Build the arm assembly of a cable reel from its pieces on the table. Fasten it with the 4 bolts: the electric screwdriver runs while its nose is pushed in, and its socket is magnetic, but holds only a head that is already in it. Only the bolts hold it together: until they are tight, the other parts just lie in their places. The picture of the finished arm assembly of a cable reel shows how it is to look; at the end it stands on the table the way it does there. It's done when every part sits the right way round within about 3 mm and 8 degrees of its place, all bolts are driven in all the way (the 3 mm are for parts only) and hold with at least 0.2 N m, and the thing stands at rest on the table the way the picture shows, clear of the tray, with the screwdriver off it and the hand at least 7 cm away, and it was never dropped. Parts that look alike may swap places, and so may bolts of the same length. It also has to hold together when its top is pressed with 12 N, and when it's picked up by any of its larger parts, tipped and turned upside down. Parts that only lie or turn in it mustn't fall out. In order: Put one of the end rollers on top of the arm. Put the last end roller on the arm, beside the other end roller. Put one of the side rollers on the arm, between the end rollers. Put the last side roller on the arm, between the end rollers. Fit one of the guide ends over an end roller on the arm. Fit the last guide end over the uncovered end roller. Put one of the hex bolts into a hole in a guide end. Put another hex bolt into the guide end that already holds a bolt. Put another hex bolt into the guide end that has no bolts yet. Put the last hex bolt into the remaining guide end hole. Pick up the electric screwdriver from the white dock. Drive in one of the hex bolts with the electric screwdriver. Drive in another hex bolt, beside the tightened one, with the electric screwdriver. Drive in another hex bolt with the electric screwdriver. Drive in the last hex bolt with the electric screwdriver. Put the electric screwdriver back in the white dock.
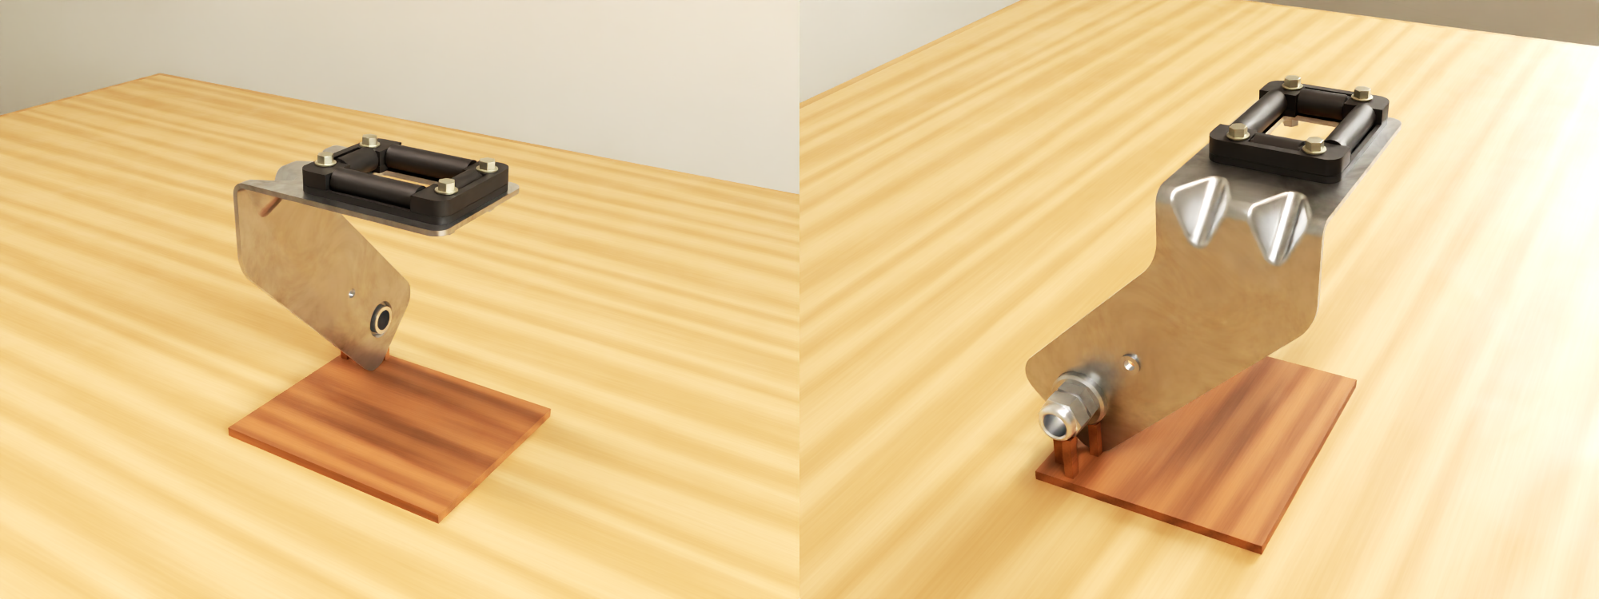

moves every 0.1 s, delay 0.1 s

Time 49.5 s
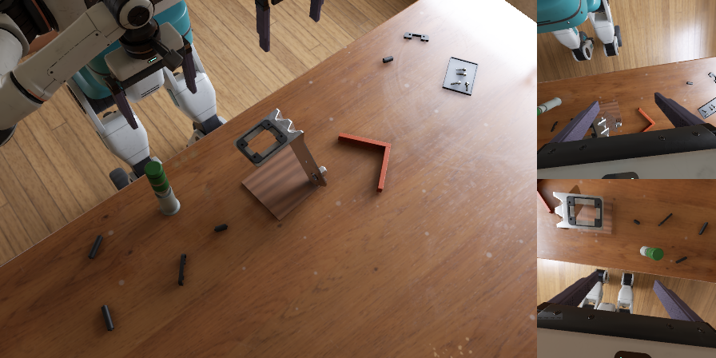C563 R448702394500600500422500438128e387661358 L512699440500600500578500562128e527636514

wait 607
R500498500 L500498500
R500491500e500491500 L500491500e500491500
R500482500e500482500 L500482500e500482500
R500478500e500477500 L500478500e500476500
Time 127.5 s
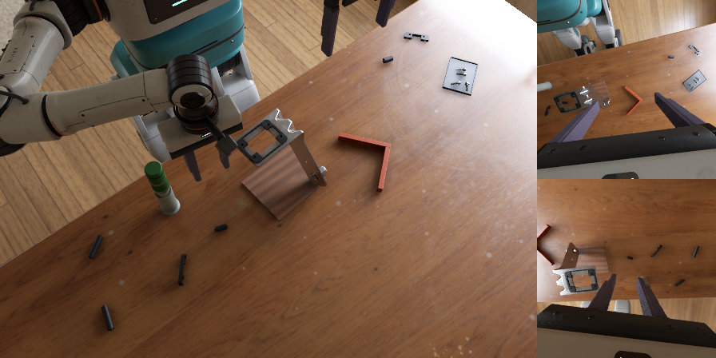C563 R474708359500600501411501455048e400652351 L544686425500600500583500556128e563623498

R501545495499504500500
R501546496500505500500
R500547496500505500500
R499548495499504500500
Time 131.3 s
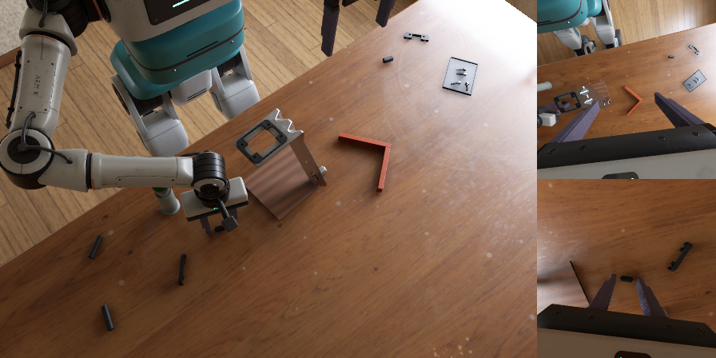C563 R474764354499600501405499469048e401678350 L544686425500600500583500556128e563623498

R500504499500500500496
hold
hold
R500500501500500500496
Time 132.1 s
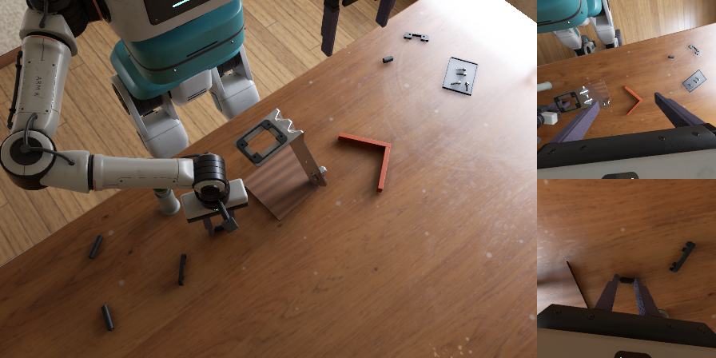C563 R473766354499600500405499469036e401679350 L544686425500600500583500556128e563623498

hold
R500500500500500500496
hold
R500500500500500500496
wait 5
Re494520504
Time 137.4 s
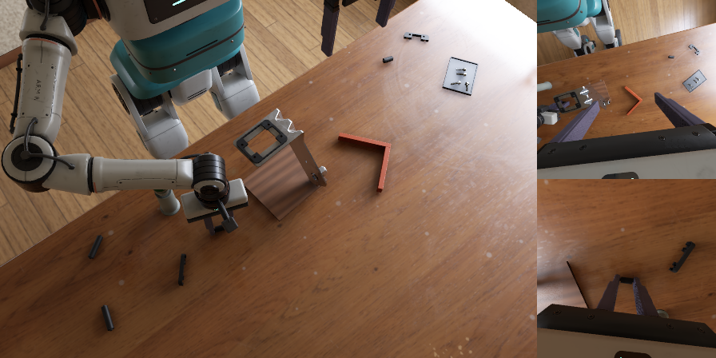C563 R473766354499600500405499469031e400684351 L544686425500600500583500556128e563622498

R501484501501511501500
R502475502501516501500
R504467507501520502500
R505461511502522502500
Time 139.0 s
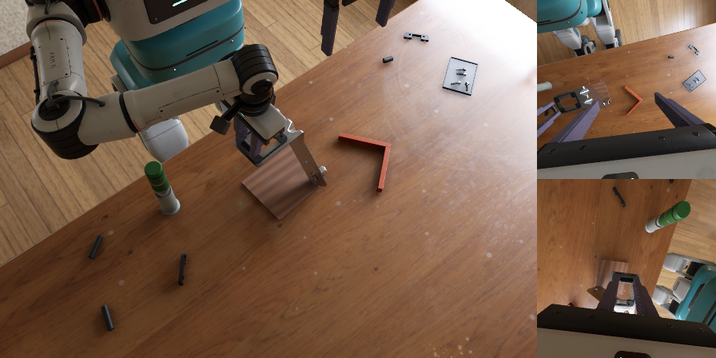C563 R491716379492599509433488573031e424658353 L544686425500600500583500556128e563623498

R501504501
hold
hold
hold
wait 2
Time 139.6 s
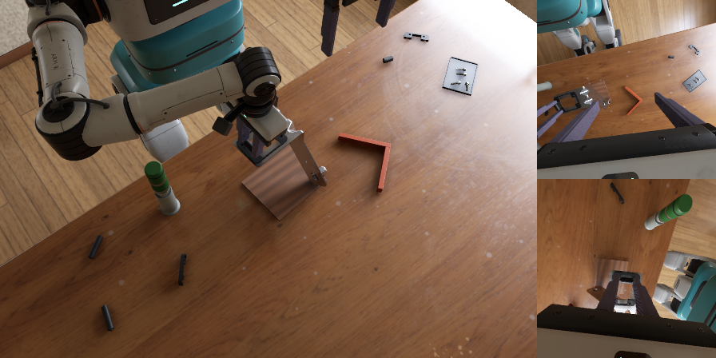C563 R492717380492599510433487573031e425659354 L544686425500600500583500556128e563623498

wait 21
R499502501
R499504502
R499505501
R499504500
R500503500
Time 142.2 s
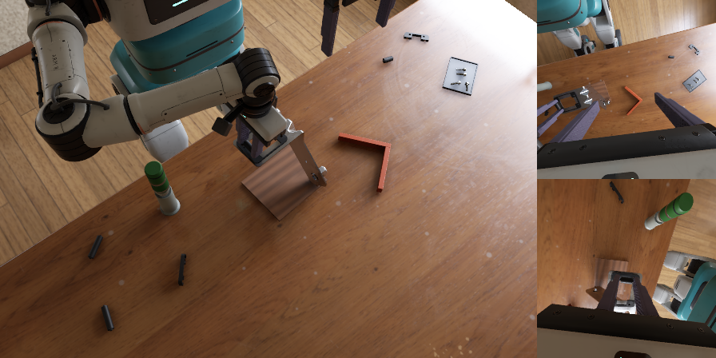C563 R491718380492599510433487573031e425660353 L544686425500600500583500556128e563623498

R501502499
R501502499498500498500
R500502500496500496500
R500501500495500495500
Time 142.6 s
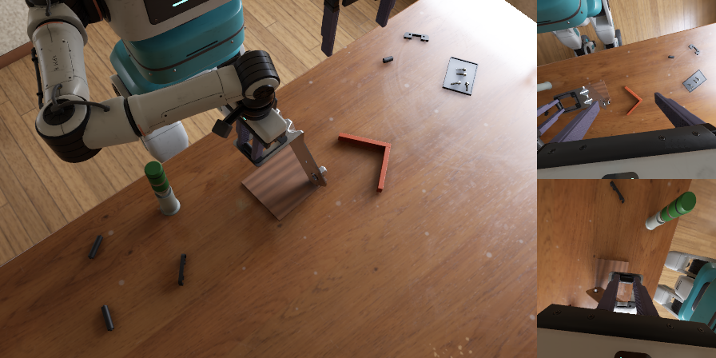C563 R492720380493599508433489573031e424660353 L544686425500600500583500556128e563623498

R500501500495501495500
R500502500496500497500
R499501500498500499500
hold
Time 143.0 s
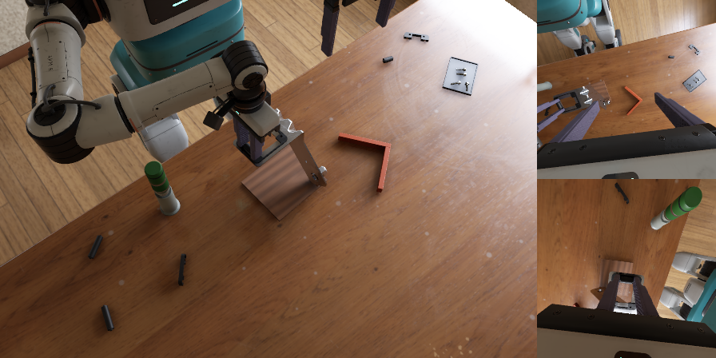C563 R492720380499600501433499574031e422660352 L544686425500600500583500556128e563623498

hold
hold
Re501506500
hold
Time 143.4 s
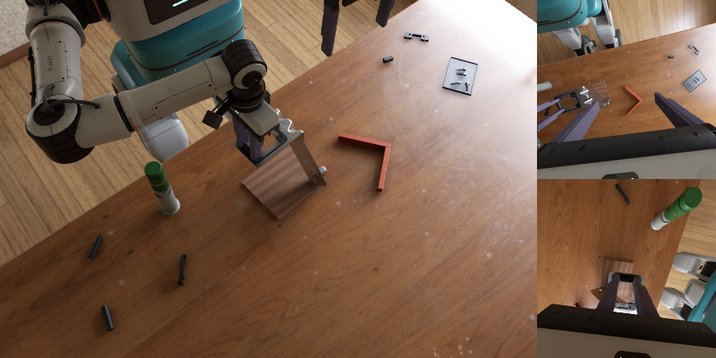C563 R491720380499600501433499574031e422660352 L544686425500600500583500556128e563623498

hold
R500501500500500500514
R500501500500500500507
hold
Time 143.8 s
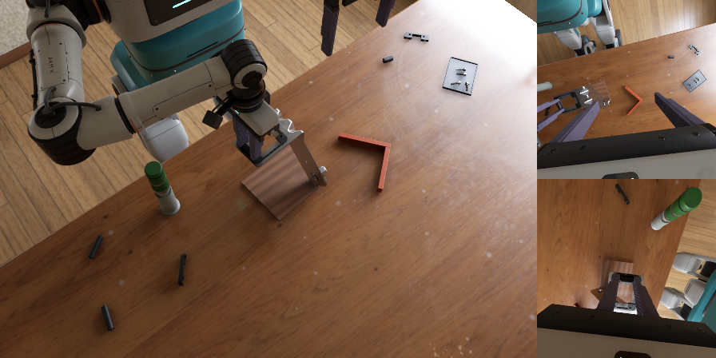C563 R491720380499600501433499574031e422661352 L544686425500600500583500556128e563623498

hold
R500500500500500500496
hold
hold
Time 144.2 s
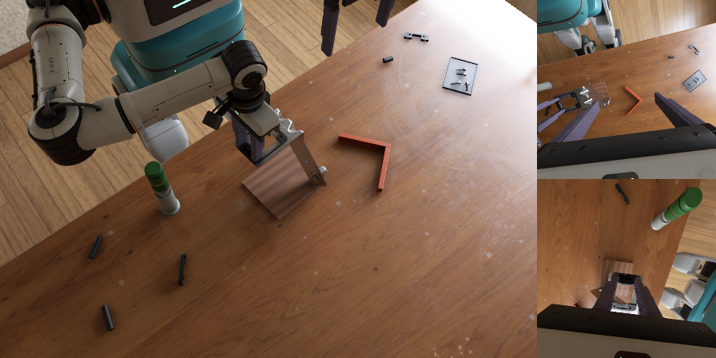C563 R491721380499600501433499574038e422661352 L544686425500600500583500556128e563623498

R501497500
R501493500500500500497
R500488500
R500486500
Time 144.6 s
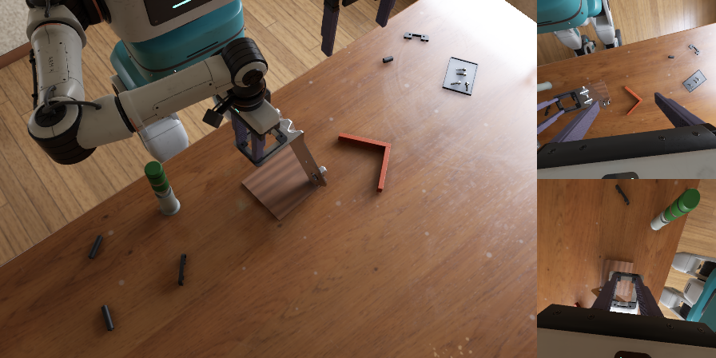C563 R491719380499600501433499574041e422660353 L544686425500600500583500556128e563623498

R500490500
R500496500
hold
hold
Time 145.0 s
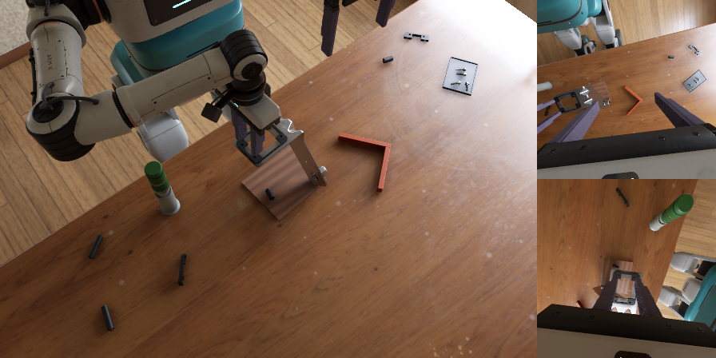C563 R491715380499600501433499574038e422658353 L544686425500600500583500556128e563623498

hold
hold
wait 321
R500500499500500499509
R499499495500501498500
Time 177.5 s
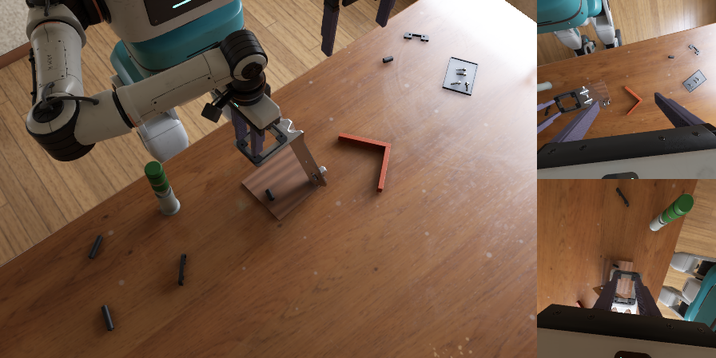C563 R491715380499600501433499574038e422658353 L544686425500600500583500556128e563623498

R497499489501503497500
R495500481502505495500
R494500475503506494500
R493500471504507493500
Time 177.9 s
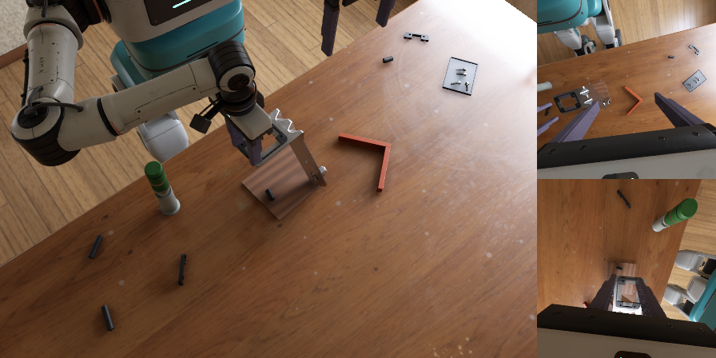C563 R490715374506600503437501578047e416660351 L544686425499600500583500556128e563623498

R493503472505507491500
R495508477506507489500
R498515485506507488500
R502521492507507487500
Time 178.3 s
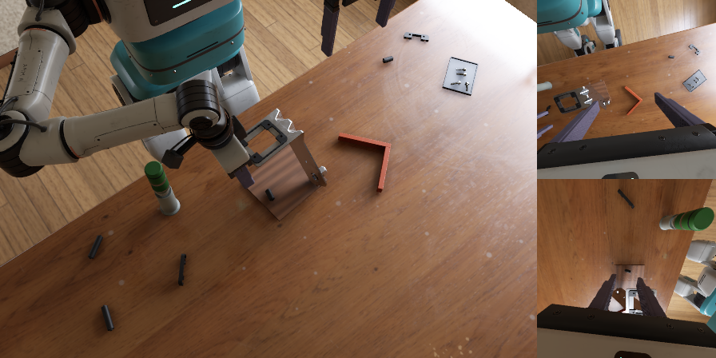C563 R488716363518598509445503583047e402665349 L544686425499600500583500556128e563623498

R504525497508506486500
R505527499509506486500
R506527500509506486500
R507526502508504488500
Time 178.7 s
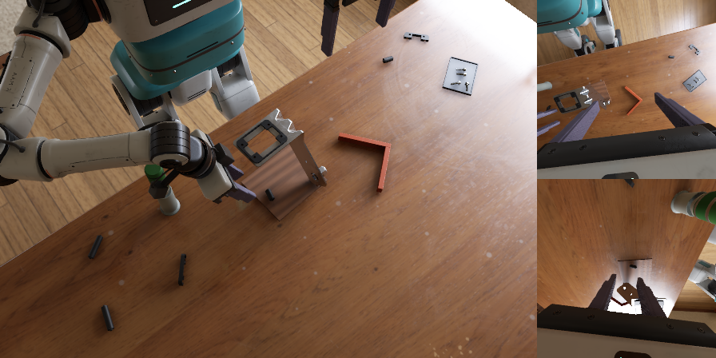C563 R489728361541589519455502590047e388676350 L544686425499600500583500556128e563623498

R507525505506503490500
R506525509504503493500
R506524513503502496500
R506523514
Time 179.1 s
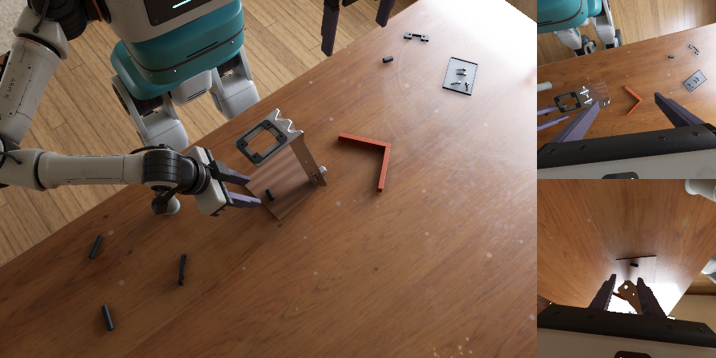C563 R492738363553582523460500591047e381685353 L544686425499600500583500556128e563623498

R506522515500500500500e506506501
R506520514
R505517512
R503512508
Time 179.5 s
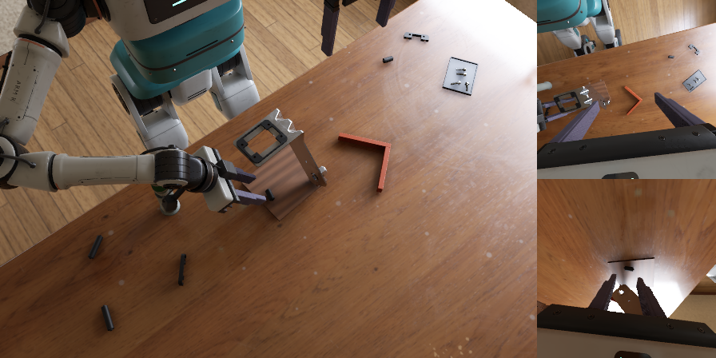C563 R495749370554581524460500592047e383688354 L544686425500600500583500556128e563622498

R502507505
hold
hold
hold
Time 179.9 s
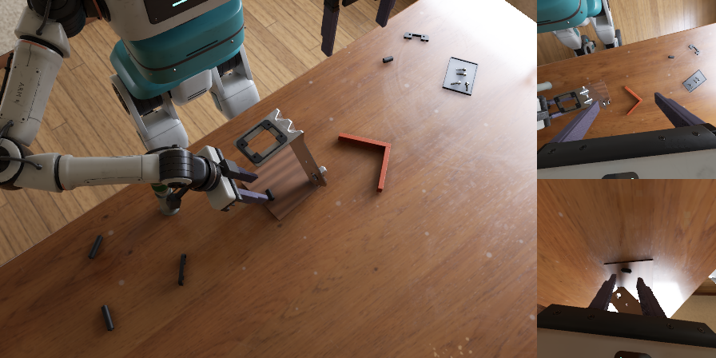C563 R496751372554581524460500592047e384690354 L544686425500600500583500556128e563623498

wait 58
R502503501
R504506502
R507511503
R510515503500499500500
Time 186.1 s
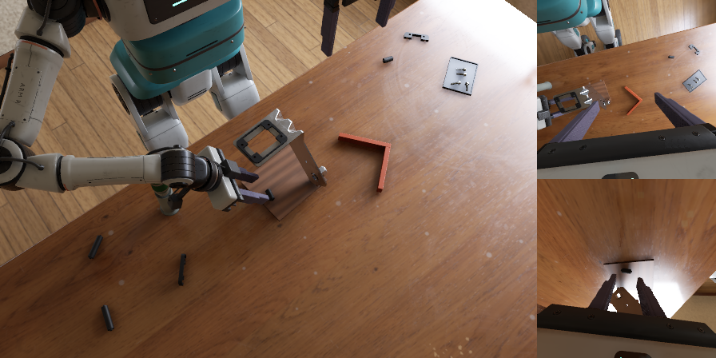C563 R496752372554581524460500592047e385691354 L544686425500600500583500556128e563623498

R512517504
R511517504
R509514504
R507510503
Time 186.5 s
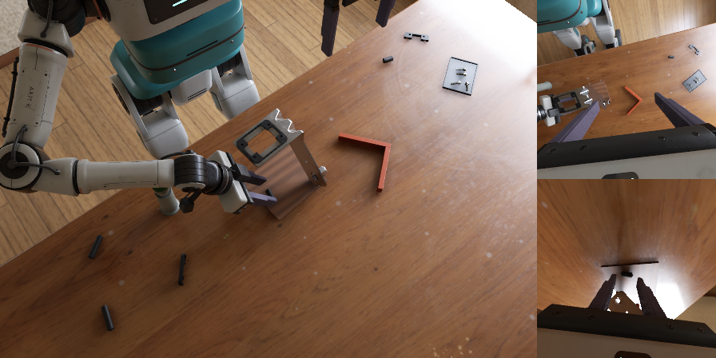C563 R501760374554581524459500591047e390695354 L544686425500600500583500556128e563623498

R504506502
R502504501500500500496
hold
hold
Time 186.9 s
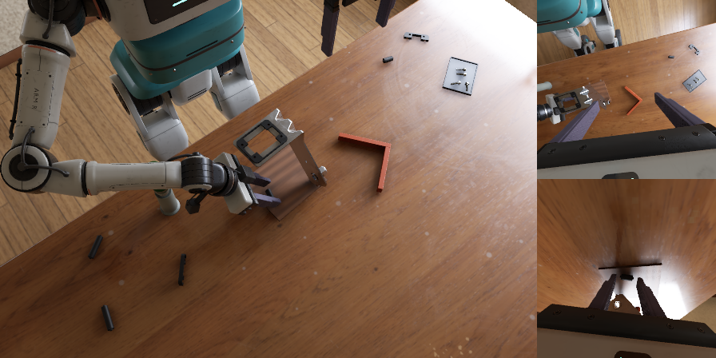C563 R503763375554581524459500591047e393697355 L544686425500600500583500556128e563623498

hold
hold
R500500500500500500496
hold
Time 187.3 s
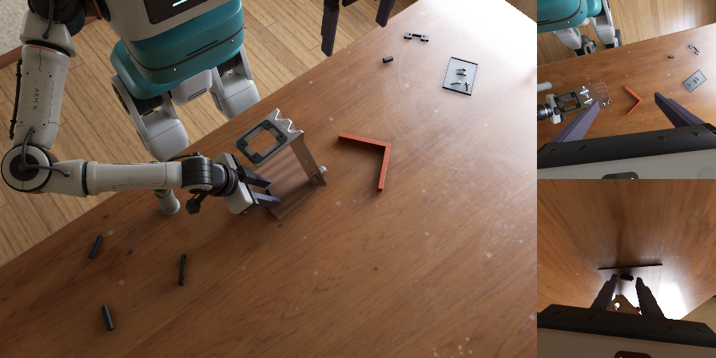C563 R503763375554581524459500591043e393697355 L544686425500600500583500556128e563623498

R500500500500500500496
hold
R500500500500500500496
hold
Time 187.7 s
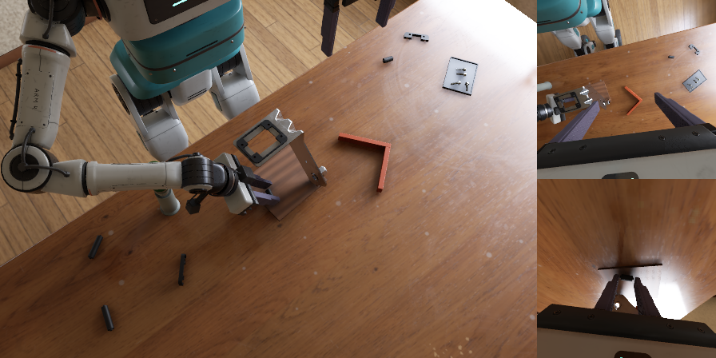C563 R503763375554581524459500591035e393697355 L544686425500600500583500556128e563623498

R500500500500500501496
hold
R500500500500500500500
hold
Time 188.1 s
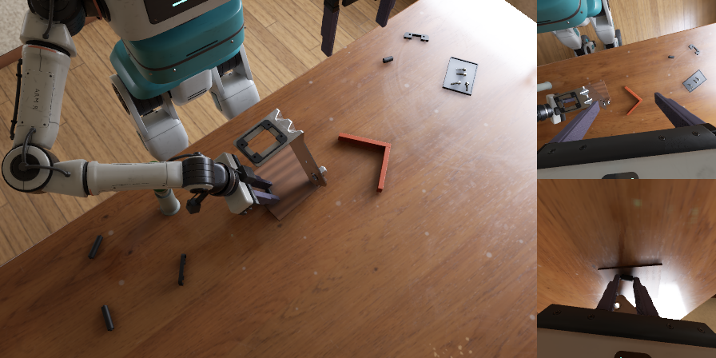C563 R503763375553581524459499591031e393697355 L544686425500600500583500556128e563623498

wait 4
Re497526512
hold
hold
R501500499
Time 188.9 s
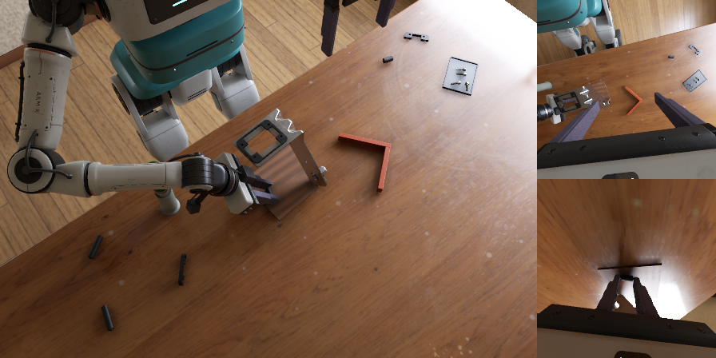C563 R503763375553581525459499591031e392703358 L544686425500600500583500556128e563623498

hold
hold
hold
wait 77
R499498500
